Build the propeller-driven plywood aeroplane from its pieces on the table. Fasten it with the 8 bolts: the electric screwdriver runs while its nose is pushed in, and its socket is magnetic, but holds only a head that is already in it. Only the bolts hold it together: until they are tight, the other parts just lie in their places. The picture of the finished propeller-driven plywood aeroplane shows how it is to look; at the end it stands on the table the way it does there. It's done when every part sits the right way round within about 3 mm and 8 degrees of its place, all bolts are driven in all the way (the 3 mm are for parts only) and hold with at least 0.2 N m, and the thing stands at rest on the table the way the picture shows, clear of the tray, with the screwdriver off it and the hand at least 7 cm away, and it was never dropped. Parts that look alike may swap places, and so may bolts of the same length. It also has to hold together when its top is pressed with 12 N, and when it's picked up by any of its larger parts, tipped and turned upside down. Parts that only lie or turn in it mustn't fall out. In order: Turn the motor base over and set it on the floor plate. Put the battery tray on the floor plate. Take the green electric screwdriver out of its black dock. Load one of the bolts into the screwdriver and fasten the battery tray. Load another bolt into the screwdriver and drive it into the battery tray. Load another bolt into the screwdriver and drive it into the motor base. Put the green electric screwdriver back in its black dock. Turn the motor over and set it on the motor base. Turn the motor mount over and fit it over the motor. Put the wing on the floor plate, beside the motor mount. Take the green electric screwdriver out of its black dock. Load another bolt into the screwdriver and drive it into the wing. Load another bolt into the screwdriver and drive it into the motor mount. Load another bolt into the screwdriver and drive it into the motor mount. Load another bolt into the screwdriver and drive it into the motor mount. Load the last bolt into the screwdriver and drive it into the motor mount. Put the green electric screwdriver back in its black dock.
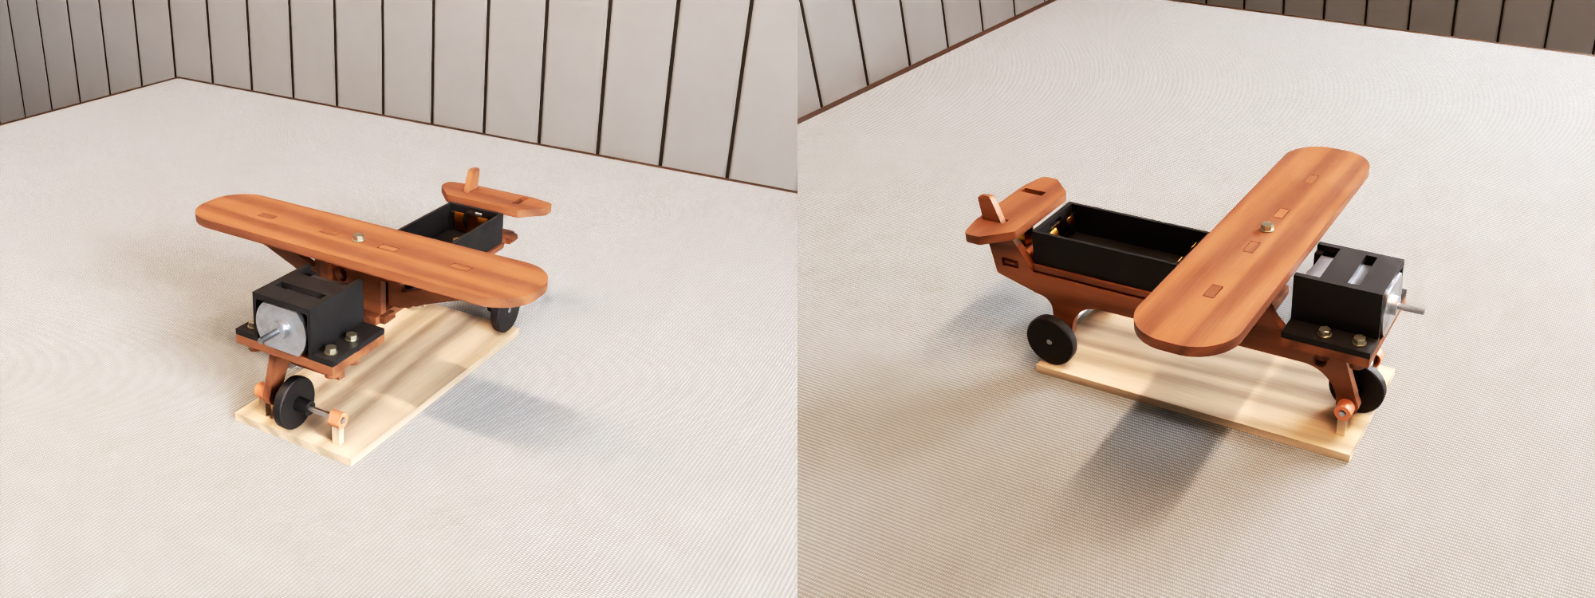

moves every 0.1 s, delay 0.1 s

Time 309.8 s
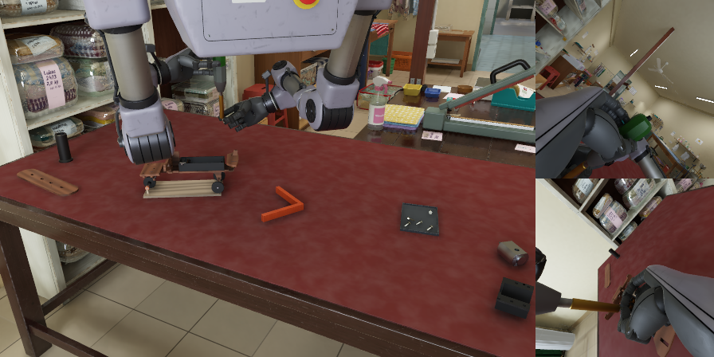C525 R466604565430523432440534573000t515539608i521551609m505544568r488541560l473539554e536575501 L466558557600503493492522403025t515475625i522435626m505435625r487434621l469441609e441578461

R499501500489497512500 Lr498503500
R498501499488497514500 Lt506465487i499520493r499503499
R498501498490498513500 Lr499503499
R498500498492499509500 Lr499503499
R499500499495499505500 Lr499503499
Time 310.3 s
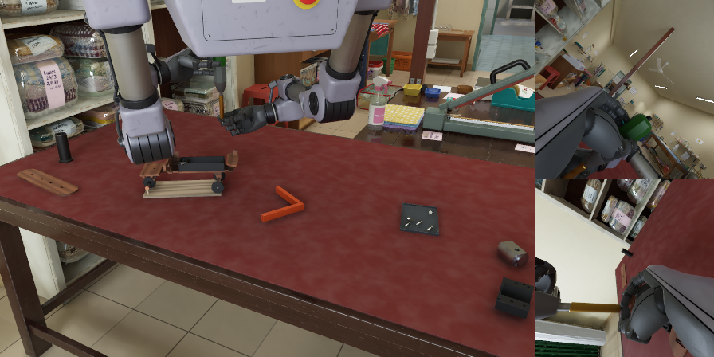C525 R466603564431498428431532565000t515539608i521551609m505544568r488541560l473539554e537573508 L466558557600504493492522403025t515475625i522435626m505435625r488434621l469441609e441578461

R499501499 Lr499503499
R499501500 Lr499503499
R499501500500500500500 Lr498503499
Lr498502500
Lr498502500
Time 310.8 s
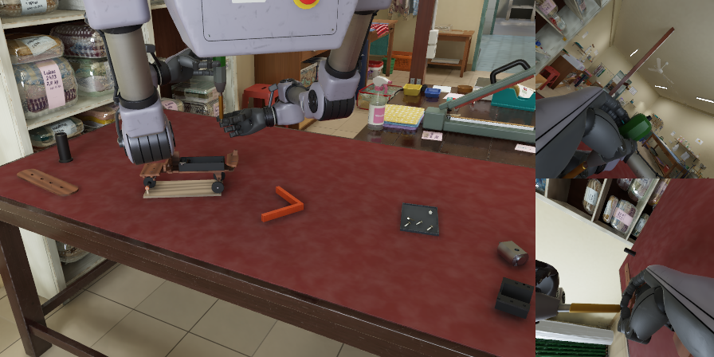C525 R465603564432493427429532563000t515539608i521551609m505544568r488541560l473539554e537572510 L466558557600504493492522403025t515475625i522435626m505435625r488434621l469441609e441578461

Lr498503499
Lt505465487r499503499
Lr499503499
Lr498502500
Lr498502500
Lr498503499
Lr499503499
Lr499503499
Lr498503499
Lr498503499
Lr498502500
Lr498502500
Lr498503499
Lr499503499
Lr498503499
Lr498502500
Lr498502500
Lr498503499
Lr499503499
Lr498503499
Lr498503499
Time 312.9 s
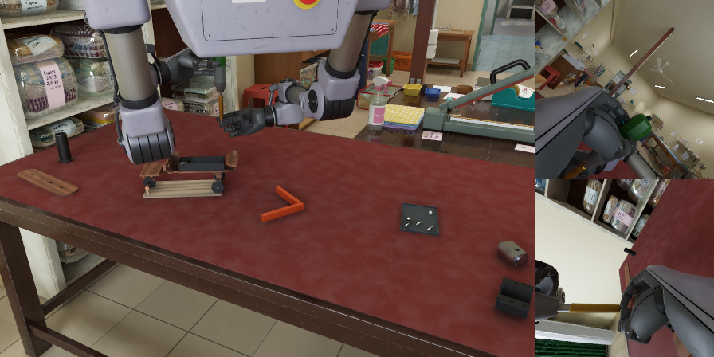C525 R465603564432494427429532563000t515539608i521551609m505544568r488541560l473539554e537572510 L466558557600504493492522403025t515475625i522435626m505435625r488434621l469441609e441578461

Lr498503499
Lr498502500
Lr498502500
Lr498503499
Lr498503499
Lr498503499
Lr498502500
Lr498502500
Lr498503499
Lr498503499
Lr498503499
Lr498502500
Lr498502500
Lr498503499
Lr498503499
Lr498503499
Lr498503499
Lr498503499
Lr498502500
Lr498502500
Lr498503499
Lr498503499
Lr498503499
Lr498502500
Li499521492r498502500
Lr498503499
Lr498503499
R500501500 Lr498503499
Rt500501500i500499499 Lr498502500
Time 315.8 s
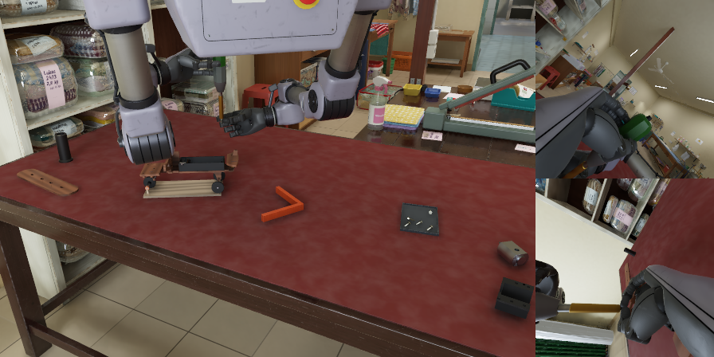C525 R465603564432494427429532563000t515539608i521551609m505544568r488541560l473539554e537572510 L466558557600504493492522403025t515475625i522435626m505435625r488434621l469441609e441578461

Rt500499500i500501500 Lt506465487r498502500
Lr498503499
Rt500499500i500501500 Lr498503499
Rt500499500i500501500 Lr498503499
Rt500497500i500503500 Lr498502500
Rt500494500i501507500m500500501r500500501l500500501 Li499521492r498502500
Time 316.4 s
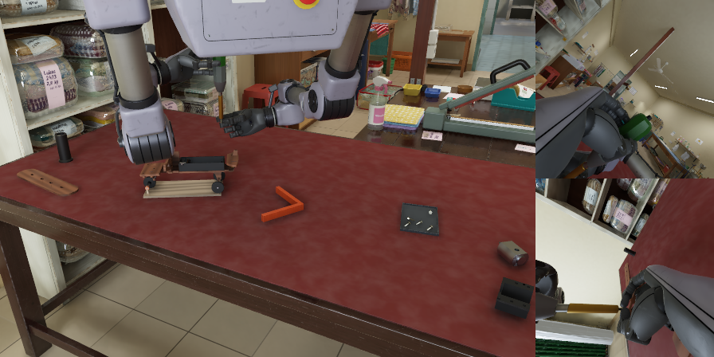C525 R465604564432493427430532563000t515538609i521553610m505544568r488541560l473539554e537572510 L466558557600504493492522403025t516475625i522435626m505435625r488435621l469441609e441578461

Rt500494500i500507500m500500504r500499503l500499503 Lt504465487i499521492r498502500
Rm500500505r500499504l500499504 Li499521492r498503499
Rt500499500i500502500r500499504l500499503 Li499521492r499503499
Rm500500502r500500503 Lr498503499
Lr498503499
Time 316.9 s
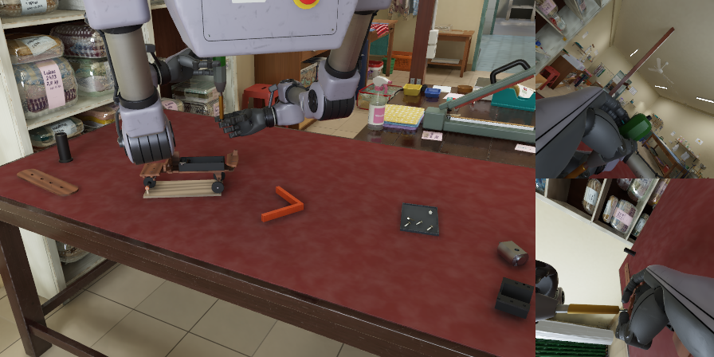C525 R465604564432493427429532563006t515532609i522560610m505544573r489540565l473538559e537572510 L466558557600504493492522403025t516475625i522435626m505435625r488435621l469441609e441578461

R503505505l500500501 L500497500r498503499
R507511511m500500501 L499495499r498502499
R516514517501500500500 L496497497498498499500r498502500
R523515520503499500500t500499500i500501500 L492504495495497499500r498502500
R527513515509496500500t500496500i500505500 L486513493492495498500r498502499
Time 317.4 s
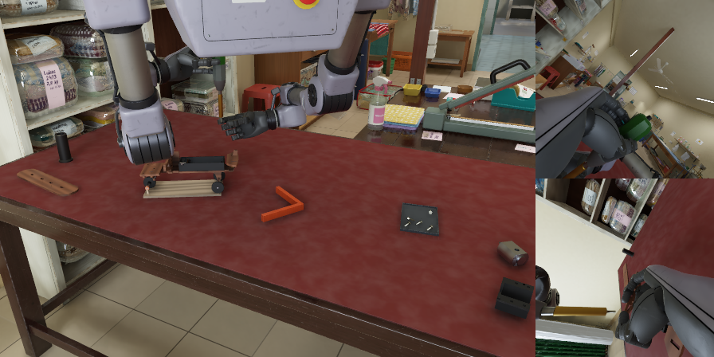C525 R469608569432494427429532563006t515532609i522560610m505544574r489540566l473538560e538567520 L465557557600503494494520402025t515475625i522435626m505435625r488434621l469441609e440579459

R526508508516493501500t501493500i501508500 L480518492489493497500r498503499
R526504499523489501500t500490500i501510500 L480519491489493497500r498503499
R528502494528487501500t500490501i501510500 L484516492492494498500r498502500
R528501491530485501500t500489502i501510502 L492509496496497499500r498502500
R529501490531485501500t500489506i501510507 Lr498503499
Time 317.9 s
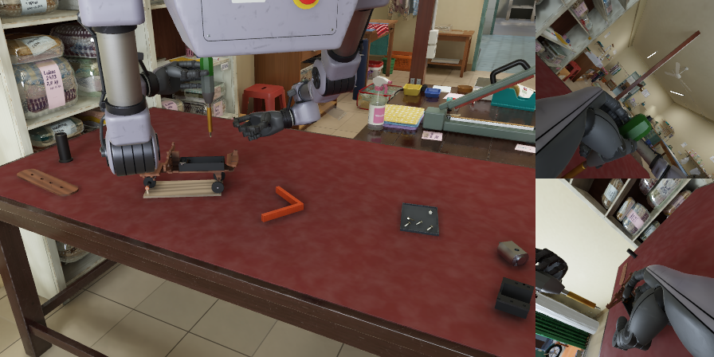C525 R482612570442516420421512560022t515521609i523572610m505544574r489540566l473538560e541562526 L457565553600499504504505400025t515475625i522435626m505435625r488434621l469441609e435580450

R528500490531485501500t500489510i501508509 Lr498503499
R529500489531485501500t500489513i501511513 L500499500r498503499
R529500489531485501500t500491509 Lr498502500
R528501489531485502500t500491504i501511504 Lr498502500
R528501488530486502500t500489501i501510501 Lr498503499
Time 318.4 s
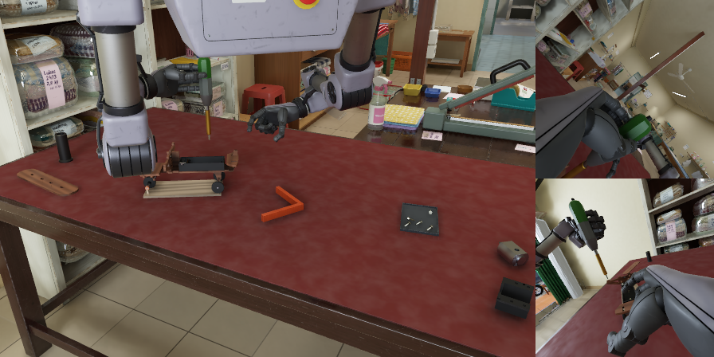C525 R499614565464563431407481532050t515502624i524590626m505544574r489540566l473538560e552570515 L456566553600499504504504400025t515475625i522435626m505435625r487434621l469441609e435580449

R528501488530486502500t500488499i501511499 Lr498503499
R529501487530485501500t500490498i501508499 Lr498503499
R530501488530485501500 Lt506465487r498503499
R530502488530486501500 Lr498503499
R528503489528487501500 Lr498502500
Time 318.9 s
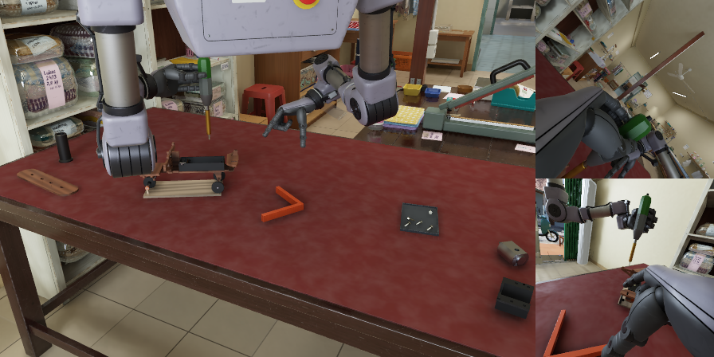C525 R513616561475589462404472497071t515488623i526605625m505544574r489540566l473538560e563573504 L456566553600499504504504400025t515475625i522435626m505435625r488434621l469441609e435580449

R523503490523488501500 Lr498502500
R516502493516492501500 Lt505465487r498502500
R508501497509495501500 Lr498503499
Lr498503499
Lr498503499
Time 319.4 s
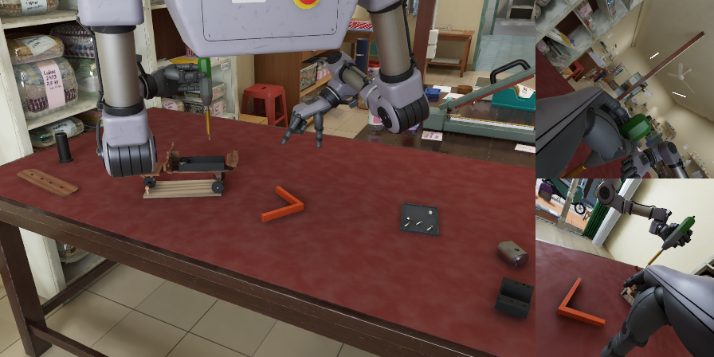C525 R523617557477597492407476471072t515488623i526605625m505544574r489540566l473538560e575573494 L456566553600499504504504400025t515475625i522435626m505435625r488434621l469441609e435580449

Lr498502500
R500500500 Lr498502500
Lr498503499
Lr498503499 B501500501
Lr498503499 B509504509
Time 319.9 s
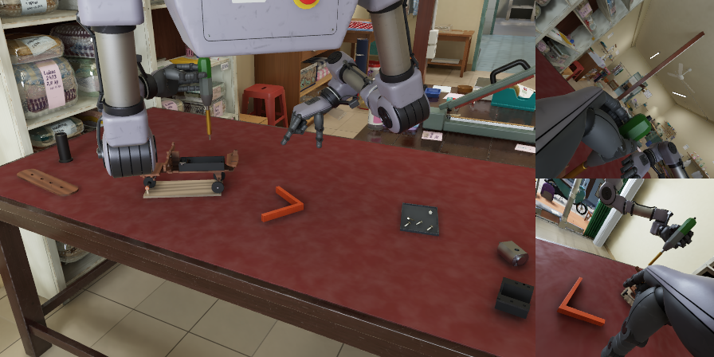C525 R523617558477597492408476470072t515488623i526605625m505544574r489540566l473538560e575573494 L456566553600499504505504400025t515475625i522435626m505435625r488434621l469441609e435580449

Lr498502500 B522510523
Lr498502500 B536517538
Lr498503499 B547523549
Lr498503499 B554527556
Lr498503499 B554528557
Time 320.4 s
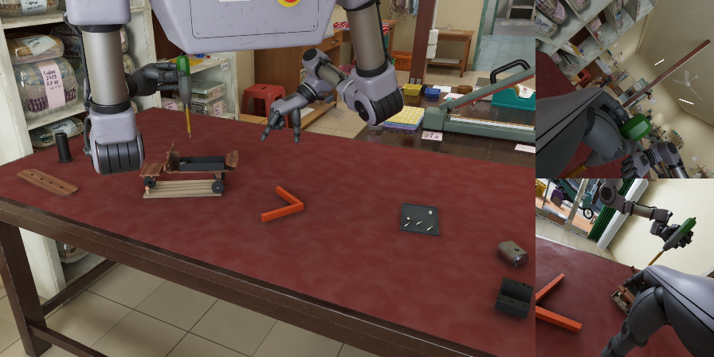C525 R499617572478597490412476460072t515488623i526605625m505544574r489540566l473538560e553573519 L433566560599499516516504401025t515475625i522435626m505435625r488434621l469441609e420580455

Lr498503499 B549525552
Lr498503499 B542521544
Lr498502500 B529514530
Lr498502500 B514506515
Lr498502500
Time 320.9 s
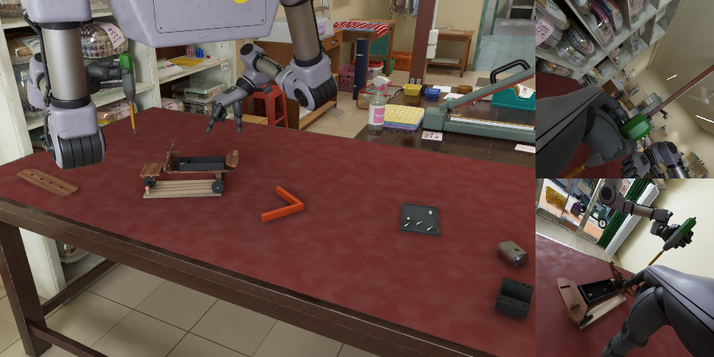C525 R462617588480597487419476447072t515488623i526605625m505544574r489540566l473538560e529573539 L399565566595499530530504405025t515475625i522435626m505435625r488434621l469441609e406580459

Lr498503499
R501500500 Lr498503499
Lr498503499
Lr498503499
Lr498503499
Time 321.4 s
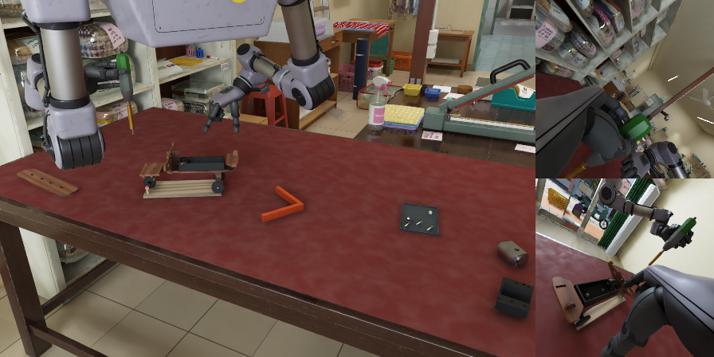C525 R462617587480597486419476447072t515488623i526605625m505544574r489540566l473538560e529573540 L398566565595499531531504405025t515475625i522435626m505435625r488434621l469441609e406580459

Lr498502500
Lr498502500
Lr498502499
Lr498503499
Lr498503499
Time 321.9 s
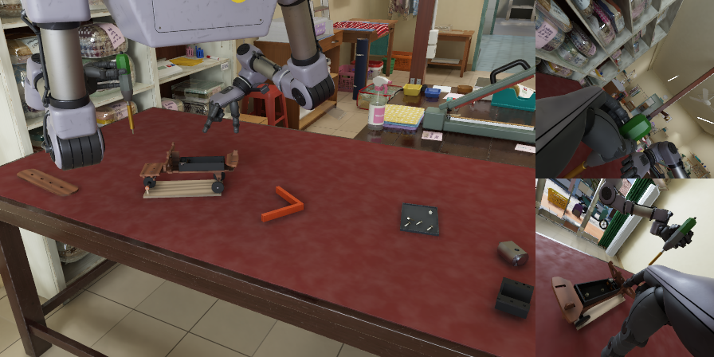C525 R462617588480597486419476447072t515488623i526605625m505544574r489540566l473538560e528573540 L398566565595499531531504405025t515475625i522435626m505435625r488434621l469441609e405580459

Lr498502500
Lr498502500
Lr498502500
Lr498503499
Lr498503499
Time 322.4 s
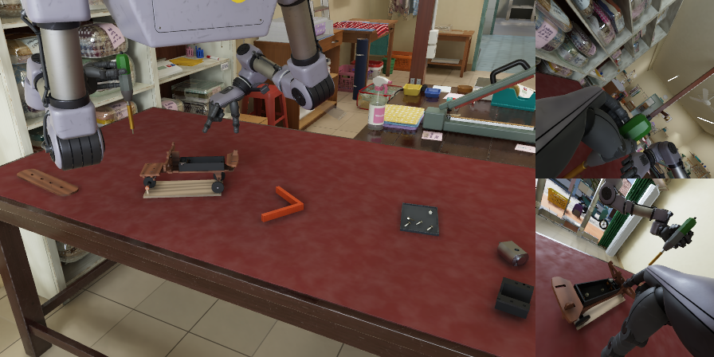C525 R462617588480597486419476447072t515488623i526605625m505544574r489540566l473538560e528573540 L398566565595499531531504405025t515475625i522435626m505435625r488434621l469441609e405580459

Lr498503499
Lr498502500
Lr498502500
Lr498503499
Lr498503499
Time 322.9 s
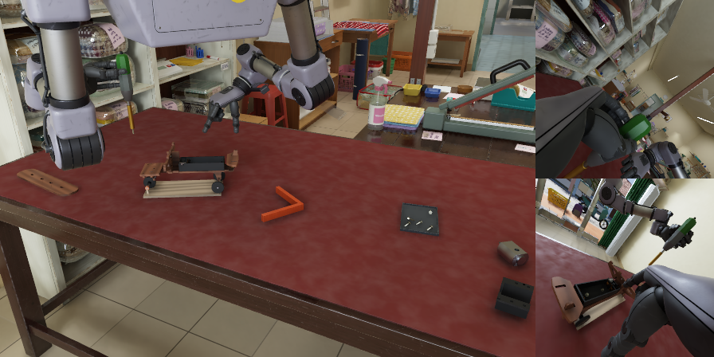C525 R462617588480597486419476447072t515488623i526605625m505544574r489540566l473538560e528573540 L398566565595499531531504405025t515475625i522435626m505435625r488434622l469441609e405580459

Lr498503499
R500501499 L501500500r498502500
R499507493 L505507500500503500500r498502500
R498514485 L511516499500506500500r498503499
R497524476500501500500 L517527498500510500500r498503499
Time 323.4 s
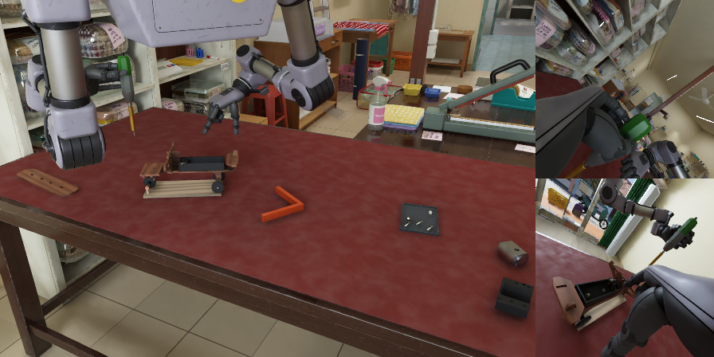C525 R462619586480597486419476447072t515488623i526605625m505544574r489540566l473538560e528573539 L400568565596499528529504404025t515475625i522435626m505435625r488434622l469441609e406580460

R496530470 L523536498500514500500r498503499
R497533475 L524541498500515500500r498502500
R498530485 L521539499500513500500r498502500
R499527495 L514532500499508500500r498503499
R499524499 L507524500499504501500r498503499
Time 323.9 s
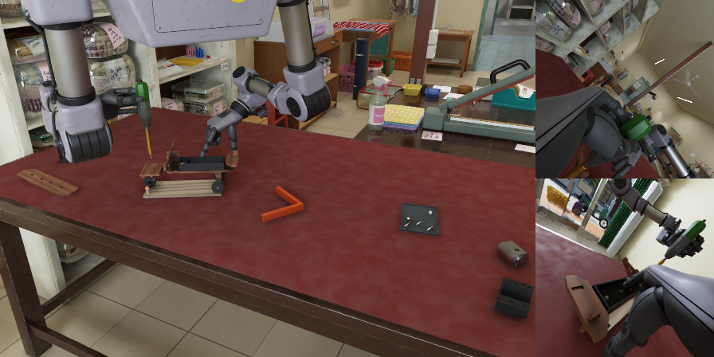C525 R460634575480597486419476447072t515488623i526605625m505544574r489540566l473538560e525577528 L411586563600498507507504400025t515475625i522435626m505435625r488434622l469441609e407579466

R499518500 L501514499r498503499
R499514500 Lr498503499
R500508500 L499500501500500500500r498503499
Lr498502500
Lr498502500
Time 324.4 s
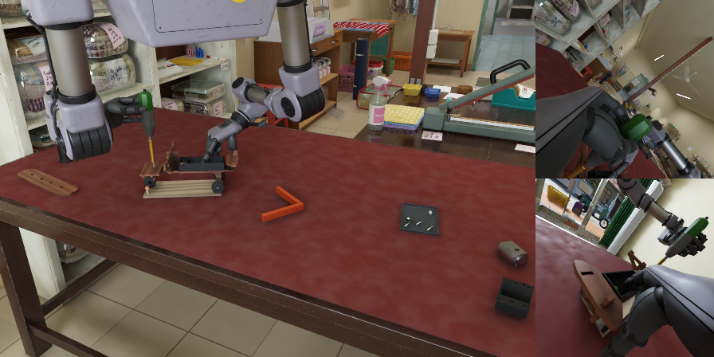C525 R460641575479597486419475447073t515488623i526608624m505544574r489540566l473538560e521578528 L412591563600499505505503400025t515475625i522435626m505435625r488434621l469441609e407579468

Ri499496501 Lr498503499
Lr498503499
Ri499495502 Lr498503499
Lr498502500
Ri499494502 Lr498502500
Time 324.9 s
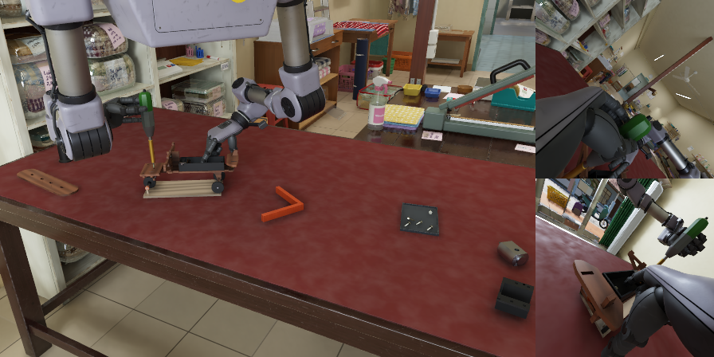C525 R460641575479597486419475447074t515487623i526607624m505544574r489540566l473538560e521578528 L412591563600499505505503400025t515475625i522435626m505435625r488434621l469441609e407579468

Lr498503499
Ri499494502 Lr498503499
Ri499494502 Lr498503499
Ri499493502 Lr498502500
Lr498502500
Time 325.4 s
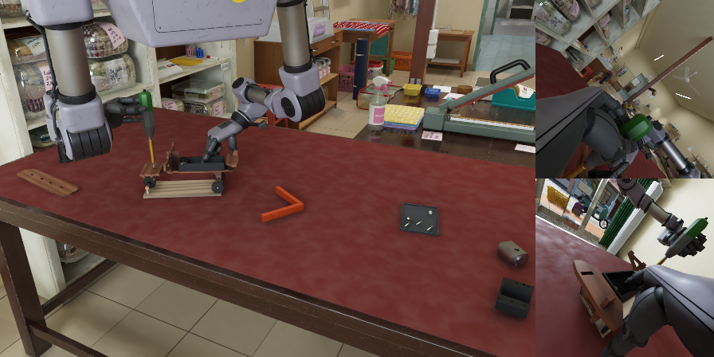C525 R460641575479597486419475447073t515487623i526607624m505544574r489540566l473538560e522578528 L412591563600499505505503400025t515475625i522435626m505435625r488434621l469441609e407579468

Ri499493502 Lr498503499
Ri499492502 Lr498503499
Lr498503499
Lr498502499
Lr498502499
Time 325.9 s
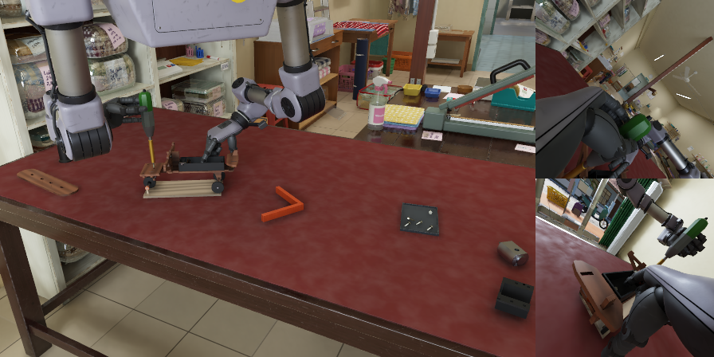C525 R460641575479597486419474447073t515487623i526606624m505544574r489540566l473538560e521578528 L411591563600499505505503400025t515475625i522435626m505435625r488434621l469441609e407579468

Ri499491502 Lr498502500
Ri499490503 Lr498502500
Ri499488503 Lr498502500
Ri498486504 Lr498503499
Ri498485503 Lr498503499
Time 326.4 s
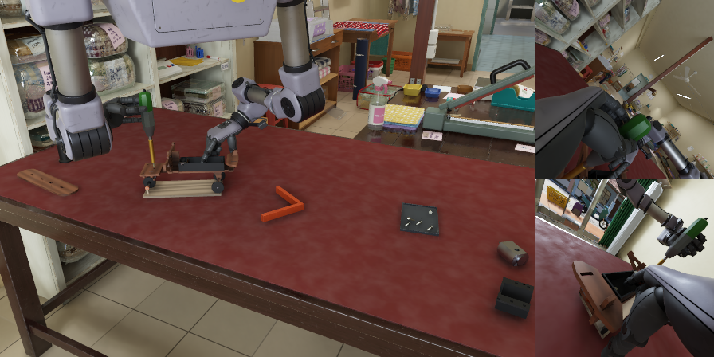C525 R460641575479597486419474447072t515487623i526605624m505544574r489540566l473538560e521578528 L411591563600499505505503400025t515475625i522435626m505435625r487434621l469441609e407579468

Lr498503499
Lr498502500
Lr498502500
Lr498502500
Lr498503499
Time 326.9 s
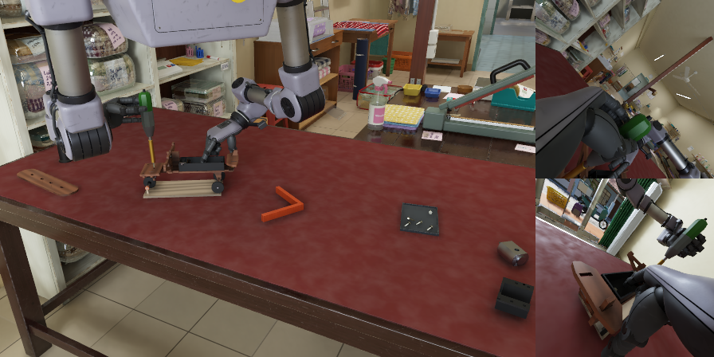C525 R460640575478597485419474447071t515487623i526603624m505544574r489540566l473538560e521578528 L411591563600499505505503400025t515475625i522435626m505435625r487434622l469441609e407579468

Lr498503499
Lr498503499
Lr498503499
Lr498502500
Lt505465487r498502500
Lr498502499
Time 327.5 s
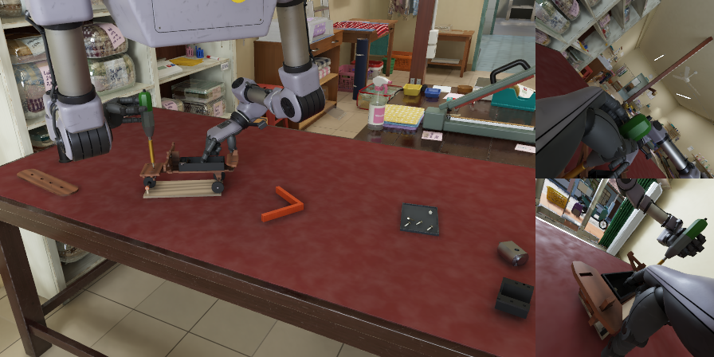C525 R460640575478597485419474447071t515487623i526603624m505544574r489540566l473538560e521578528 L411591563600499505505503400025t515475625i522435626m505435625r488434621l469441609e407579468

Lr498503499
Lr498503499
Lr498502500
Lr498502500
Lr498502500
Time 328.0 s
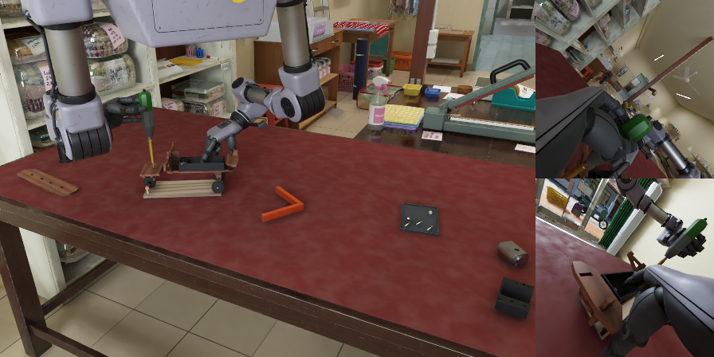C525 R460640575478597485419474447071t515487623i526603624m505544574r489540566l473538560e521578528 L411591563600499505505503400025t515475625i522435626m505435625r487434621l469441609e407579468

Lr498503499
Lr498503499
Lr498503499
Lr498503499
L501500500r498502499
L500502501r498502500
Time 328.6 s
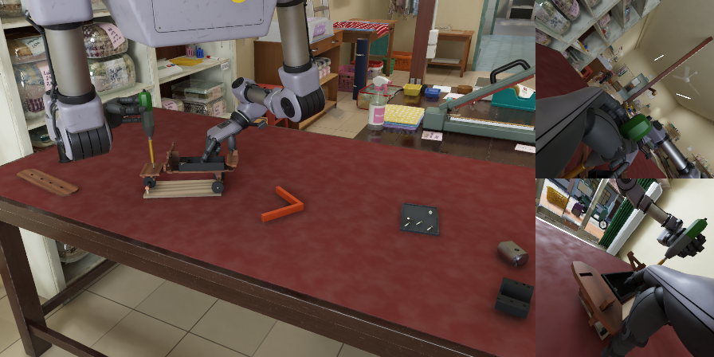C525 R460640575478597485419474447071t515487623i526603624m505544574r489540566l473538560e521578528 L411591563600499505505503400025t515475625i522435626m505435625r488434621l469441609e407579468

L500502501r498502500
L500501501r498502500
L500502500r498503499
L500503500r498503499
Lr498503499
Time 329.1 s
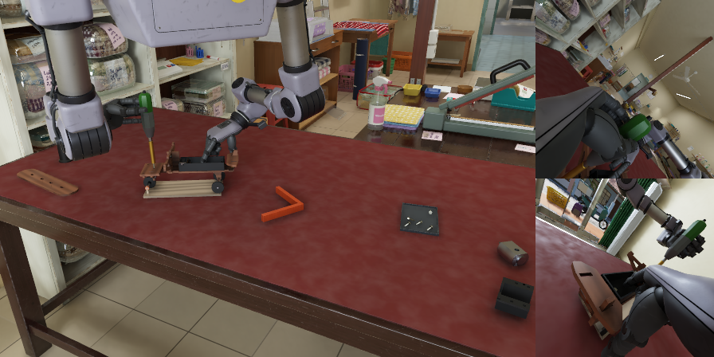C525 R460640575478597485419474447071t515487623i526603625m505544574r489540566l473538560e521578528 L411593563600499505505503400025t515475625i522435626m505435625r487434621l469441609e406579469

Lr498502500
Ri499487503 Lr498502500
Lr498503499
Lr498503499
Lr498503499
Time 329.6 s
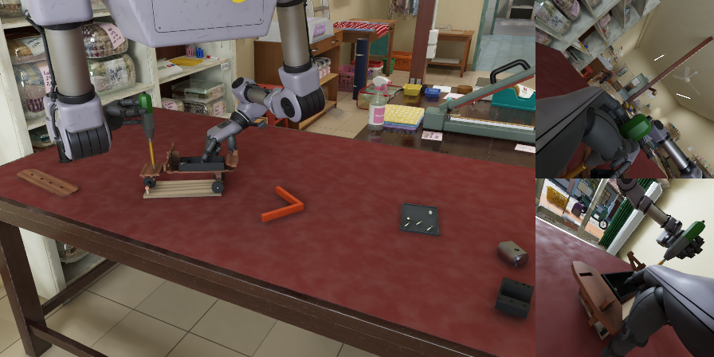C525 R460640575478597485419474447071t515487623i526603625m505544574r489540566l473538560e521578528 L411593563600499505505503400025t515475625i522435626m505435625r487434621l469441609e406579469

Lr498502500
Lr498502500
Lr498503499
Lr498503499
L501502500r498503499
L501504500r498503499
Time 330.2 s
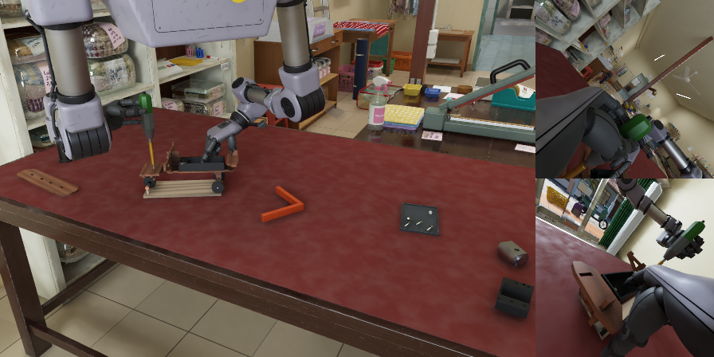C525 R460640575478597485419474447071t515487623i526603625m505544574r489540566l473538560e521578528 L411593563600499505505503400025t515475625i522435626m505435625r488434621l469441609e406579469

L500505500r498503499
L500505501r498502500
L500505500r498502500
L500505500r498502500
L500506499r498503499
